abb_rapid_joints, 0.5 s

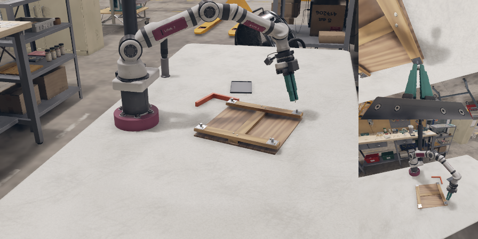R joints -25 62 54 -41 66 56, 564 174 843, 29 -22 -93, 61 79 0, 6. Camera 624 -1317 1419, -30 86 -41, 95 31 -4
MoveAbsJ [-24.9,62.0,53.8,-41.2,65.8,56.2], vmax, fine, tool0;
g_MoveTo 6.1;

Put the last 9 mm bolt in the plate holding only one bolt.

MoveAbsJ [-24.9,63.0,53.1,-41.1,65.5,56.3], vmax, fine, tool0;
g_MoveTo 0.0;
